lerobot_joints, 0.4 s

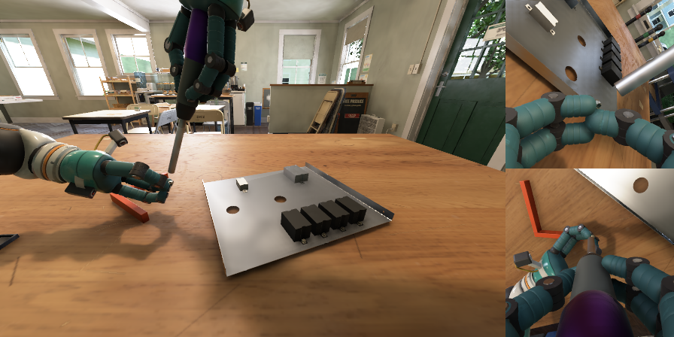R joints 105 33 -56 89 -87 87 21, 479 90 232, -2 35 -94, -54 -79 -28, 19, tips 0 -18 145, 12 18 146, -12 19 147. L joints 56 73 -59 98 -22 42 -141, 465 142 70, 8 -94 -34, -59 -32 74, 0, tips 0 6 129, 12 -4 131, -12 -3 130. Torso joints 424. Base. Head 0 24. Camera 194 0 230, 91 0 -41, 0 -100 0
{"right_j1.pos": 105.3, "right_j2.pos": 32.5, "right_j3.pos": -56.0, "right_j4.pos": 88.8, "right_j5.pos": -87.0, "right_j6.pos": 86.9, "right_j7.pos": 20.6, "right_grip.pos": 15, "right_thumb_x.pos": 0.0, "right_thumb_y.pos": -18.2, "right_thumb_z.pos": 144.7, "right_index_x.pos": 11.5, "right_index_y.pos": 17.7, "right_index_z.pos": 145.7, "right_middle_x.pos": -11.5, "right_middle_y.pos": 19.0, "right_middle_z.pos": 146.7, "left_j1.pos": 55.6, "left_j2.pos": 73.4, "left_j3.pos": -59.0, "left_j4.pos": 98.3, "left_j5.pos": -22.0, "left_j6.pos": 42.1, "left_j7.pos": -141.1, "left_grip.pos": 0, "left_thumb_x.pos": 0.0, "left_thumb_y.pos": 5.5, "left_thumb_z.pos": 129.1, "left_index_x.pos": 11.5, "left_index_y.pos": -3.7, "left_index_z.pos": 130.6, "left_middle_x.pos": -11.5, "left_middle_y.pos": -3.4, "left_middle_z.pos": 130.3, "t1.pos": 423.6, "forward.pos": 0.0, "left.pos": 0.0, "turn_left.pos": 0.0, "pan.pos": 0.0, "tilt.pos": 24.1}

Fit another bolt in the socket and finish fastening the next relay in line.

{"right_j1.pos": 105.6, "right_j2.pos": 32.7, "right_j3.pos": -55.7, "right_j4.pos": 88.9, "right_j5.pos": -86.7, "right_j6.pos": 87.3, "right_j7.pos": 16.5, "right_grip.pos": 4, "right_thumb_x.pos": 0.0, "right_thumb_y.pos": 12.6, "right_thumb_z.pos": 127.9, "right_index_x.pos": 11.5, "right_index_y.pos": -5.6, "right_index_z.pos": 135.5, "right_middle_x.pos": -11.5, "right_middle_y.pos": -9.1, "right_middle_z.pos": 134.0, "left_j1.pos": 55.7, "left_j2.pos": 73.6, "left_j3.pos": -58.9, "left_j4.pos": 98.6, "left_j5.pos": -22.0, "left_j6.pos": 42.1, "left_j7.pos": -140.9, "left_grip.pos": 0, "left_thumb_x.pos": 0.0, "left_thumb_y.pos": 3.0, "left_thumb_z.pos": 127.5, "left_index_x.pos": 11.5, "left_index_y.pos": -1.7, "left_index_z.pos": 129.0, "left_middle_x.pos": -11.5, "left_middle_y.pos": -0.9, "left_middle_z.pos": 129.4, "t1.pos": 423.7, "forward.pos": 0.0, "left.pos": 0.0, "turn_left.pos": 0.0, "pan.pos": 0.0, "tilt.pos": 24.2}
